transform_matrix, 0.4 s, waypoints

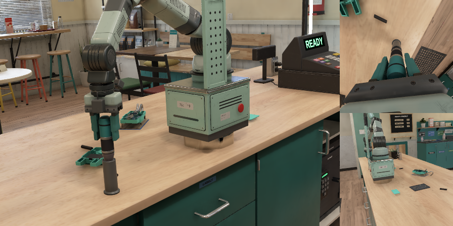R -58 522 175, 0 0 -100, -87 -50 0, 45. Camera -1038 1251 552, 68 -69 -26, -72 -69 -5
matrix: 0.497 -0.868 0.001 -0.058 -0.868 -0.497 -0.003 0.522 0.003 0.001 -1.000 0.175; gripper: 0.045

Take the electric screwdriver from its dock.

matrix: 0.497 -0.868 0.001 -0.058 -0.868 -0.497 -0.003 0.522 0.003 0.001 -1.000 0.178; gripper: 0.000
